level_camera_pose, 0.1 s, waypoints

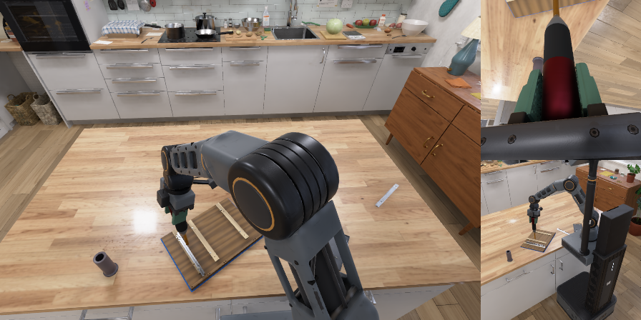R -181 554 378, -21 97 -14, 61 1 -80, 35. Base. Camera 829, 0 68 73, 100 0 0
R455639345479597486561501420035 B500500500

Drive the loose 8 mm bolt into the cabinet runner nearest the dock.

R471644346480597487557500418000
